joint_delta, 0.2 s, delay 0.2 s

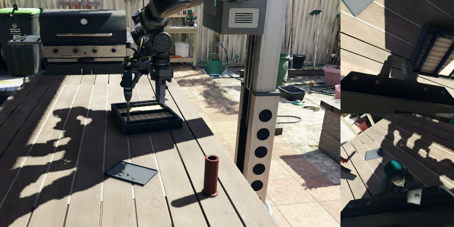R joints 65 8 -100 97 -20 -39 -95, 490 154 202, 39 67 -63, 87 -50 1, 36. L joints 85 44 -113 129 -71 -19 7, 368 281 181, 0 0 -100, 25 -97 0, 28. Torso joints 858. Base. Camera 453 1439 543, -10 -93 -34, -99 10 2

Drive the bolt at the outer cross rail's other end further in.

R490498494488516500488464 L499501500498501500497500 B500500500
